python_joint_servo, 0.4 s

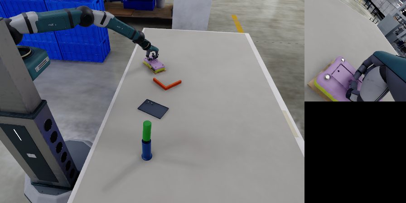R joints 48 84 43 16 2, 579 -559 804, 2 1 -100, 65 -76 1, 0, tips 18 35 106, 19 54 108, 7 45 63. Torso joints 710. Base. Camera -704 -733 1551, 74 10 -66, 14 -99 0
arm.servo_j([0.844, 1.459, 0.756, 0.276, 0.031])
arm.gripper.move(0.000)
arm.move_thumb(0.018, 0.035, 0.106)
arm.move_index(0.019, 0.054, 0.108)
arm.move_middle(0.007, 0.045, 0.063)
torso.move(0.710)
base.move(0.000, 0.000, 0.000)

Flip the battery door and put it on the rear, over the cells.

arm.servo_j([0.841, 1.467, 0.747, 0.278, 0.033])
arm.move_thumb(0.019, 0.038, 0.105)
arm.move_index(0.019, 0.051, 0.107)
arm.move_middle(0.007, 0.045, 0.064)
